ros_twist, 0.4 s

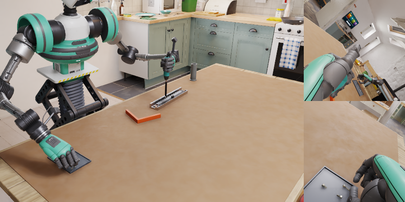R 558 -396 22, 8 23 -97, 98 15 12, 1, tips 17 36 107, 18 59 108, 6 43 74, -10 41 66, -21 39 60. L 407 258 245, -27 -96 4, -96 27 -2, 0, tips 65 -96 79, 22 -47 82, 5 -45 82, -11 -38 79, -29 -51 78. Base. Camera 1334 -843 658, -60 69 -41, 75 66 1

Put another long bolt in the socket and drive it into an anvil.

right_twist: {linear: {x: 0.000, y: 0.000, z: 0.000}, angular: {x: 0.00, y: 0.00, z: 0.00}}
right_gripper: {position: 0.001}
right_thumb: {thumb_x: 0.000, thumb_y: 0.000, thumb_z: 0.000}
right_index: {index_x: 0.000, index_y: 0.000, index_z: 0.000}
right_middle: {middle_x: 0.000, middle_y: 0.000, middle_z: 0.000}
right_ring: {ring_x: 0.000, ring_y: 0.000, ring_z: 0.000}
right_little: {little_x: 0.000, little_y: 0.000, little_z: 0.000}
left_twist: {linear: {x: 0.003, y: 0.005, z: 0.000}, angular: {x: 0.00, y: 0.00, z: 0.00}}
left_gripper: {position: 0.000}
left_thumb: {thumb_x: 0.000, thumb_y: 0.000, thumb_z: 0.000}
left_index: {index_x: 0.000, index_y: 0.000, index_z: 0.000}
left_middle: {middle_x: 0.000, middle_y: 0.000, middle_z: 0.000}
left_ring: {ring_x: 0.000, ring_y: 0.000, ring_z: 0.000}
left_little: {little_x: 0.000, little_y: 0.000, little_z: 0.000}
cmd_vel: {linear: {x: 0.000, y: 0.000}, angular: {z: 0.000}}
